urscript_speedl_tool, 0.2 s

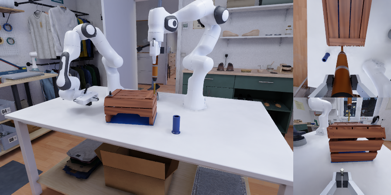R -361 373 1186, 97 12 -22, -22 0 -98, 2. L 47 94 1036, -3 100 -1, 17 1 99, 31. Camera 468, 0 29 96, 100 1 0

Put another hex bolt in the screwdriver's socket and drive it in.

speedl(in_tool([0.000, 0.000, 0.000, 0.00, 0.00, 0.00]), a=5) # right
rq_move(244) # right
speedl(in_tool([0.003, 0.015, 0.000, 0.00, 0.00, 0.00]), a=5) # left
rq_move(255) # left
